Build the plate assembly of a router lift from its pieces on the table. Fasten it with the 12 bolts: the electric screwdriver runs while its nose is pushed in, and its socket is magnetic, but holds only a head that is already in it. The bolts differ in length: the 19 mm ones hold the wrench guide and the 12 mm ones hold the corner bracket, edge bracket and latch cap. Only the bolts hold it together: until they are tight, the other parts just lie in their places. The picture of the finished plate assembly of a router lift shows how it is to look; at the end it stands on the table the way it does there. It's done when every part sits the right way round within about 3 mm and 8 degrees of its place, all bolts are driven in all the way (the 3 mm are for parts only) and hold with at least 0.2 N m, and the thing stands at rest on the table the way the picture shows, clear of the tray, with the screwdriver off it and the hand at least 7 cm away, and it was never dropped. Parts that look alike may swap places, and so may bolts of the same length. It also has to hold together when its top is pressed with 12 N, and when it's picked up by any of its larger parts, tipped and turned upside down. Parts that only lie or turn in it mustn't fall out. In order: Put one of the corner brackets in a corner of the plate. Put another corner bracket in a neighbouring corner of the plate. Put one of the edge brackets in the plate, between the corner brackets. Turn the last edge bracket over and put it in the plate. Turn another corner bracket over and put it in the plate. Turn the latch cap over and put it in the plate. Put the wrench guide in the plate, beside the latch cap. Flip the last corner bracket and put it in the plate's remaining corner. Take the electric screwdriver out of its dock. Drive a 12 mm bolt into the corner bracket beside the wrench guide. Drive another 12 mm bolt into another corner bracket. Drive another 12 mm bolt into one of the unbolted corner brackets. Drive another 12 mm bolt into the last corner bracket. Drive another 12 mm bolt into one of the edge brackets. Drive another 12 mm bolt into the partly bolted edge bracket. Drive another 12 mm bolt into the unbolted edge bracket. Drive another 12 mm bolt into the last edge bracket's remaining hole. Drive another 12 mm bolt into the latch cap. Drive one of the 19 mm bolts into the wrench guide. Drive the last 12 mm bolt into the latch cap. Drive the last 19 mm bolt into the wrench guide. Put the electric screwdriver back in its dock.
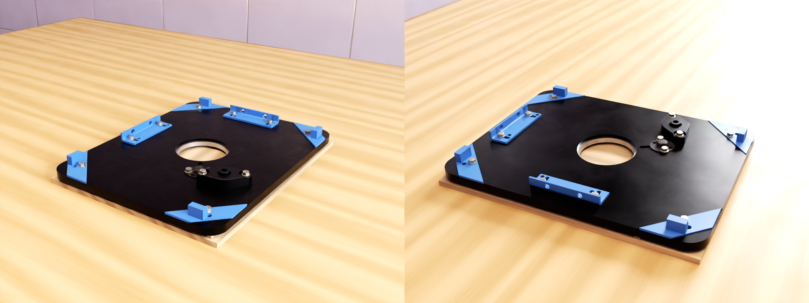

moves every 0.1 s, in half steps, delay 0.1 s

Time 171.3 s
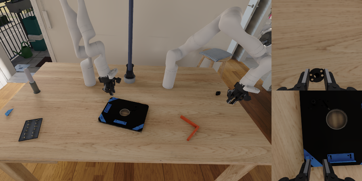C540 R467667443526597501466510406023e416524473 L666671433483599501402483507027e617546447

R502492460505510469500 L415492478502488522500
R504492457507512467500e412530444 L407494471504486522500
R504492455509512465500 L401496469504484524500
R504490453508512463500 L394494468506484525500e478504482
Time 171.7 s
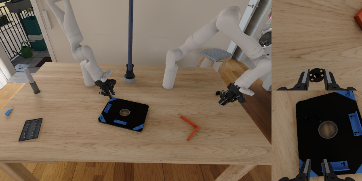C540 R468665435545589501462520409023e401527464 L649669427469595500405469498027e614545446

R501488452508512463500 L393492470506486525500
R503486451508512461500 L389488471506486525500
R503486449510510461500 L391486472506484525500
R503484451510510463500 L392486468506484525500
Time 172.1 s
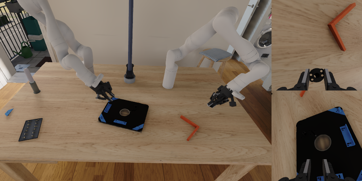C540 R469663425566575501462534414023e378539453 L626668421453588501413453486027e609545443

R503484449510510463500 L392490468509486527500e482510478
R503488449510508463500 L392492468511488527500
R501490450512508463500 L391492470511488527500
R500488454512506463500 L393490476510486525500
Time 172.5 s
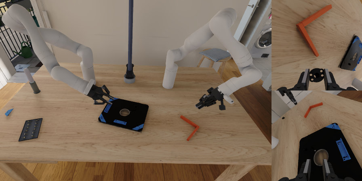C540 R469659414583556501467550420023e358557444 L603665414437578500425439474027e604547439

R499486452512506463500 L395490478510486525500
R499488452512506463500 L397488474510488525500
R501488452514506462500 L397488472513490527500e481520472
R499488452515504464500 L397490476513490527500
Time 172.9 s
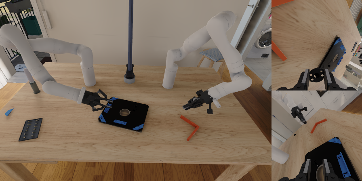C540 R469656405595532501479564426023e345578437 L581663409424565500440430462027e601549436

R508490453515502464500e487600465 L395490478513490527500
R526492457513502467500 L393488476512490525500
R543494468511502473500 L393486474514490525500
R552494481506502483500 L393486474515490527500
